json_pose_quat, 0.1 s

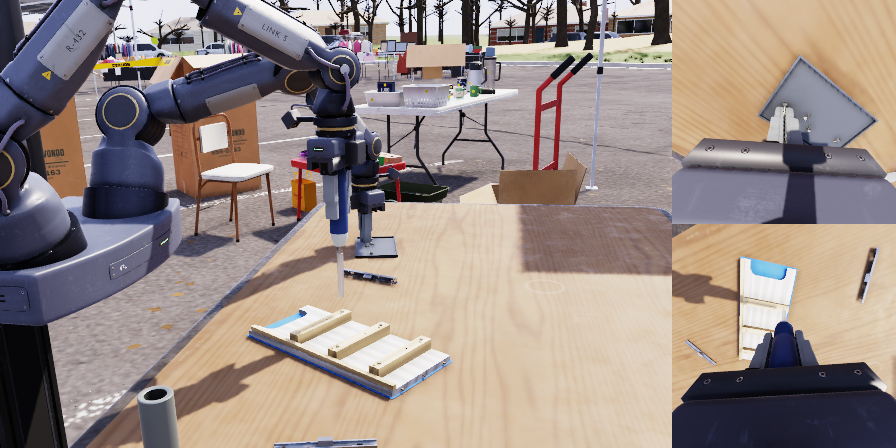R 509 39 969, -1 -1 -100, 27 96 -1, 30. L 465 518 775, 0 0 -100, 65 -76 0, 2. Base. Camera 738 -965 1231, -22 94 -27, 98 22 -4
{"right": {"position": [0.509, 0.039, 0.969], "rotation": [0.002, -0.136, -0.991, 0.004], "gripper": 0.030}, "left": {"position": [0.465, 0.518, 0.775], "rotation": [0.000, 0.938, 0.348, 0.000], "gripper": 0.002}, "base": [0.000, 0.000, 0.000]}

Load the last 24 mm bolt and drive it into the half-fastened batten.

{"right": {"position": [0.503, 0.047, 0.981], "rotation": [0.003, -0.127, -0.992, 0.004], "gripper": 0.000}, "left": {"position": [0.466, 0.517, 0.783], "rotation": [0.001, 0.938, 0.346, -0.002], "gripper": 0.003}}
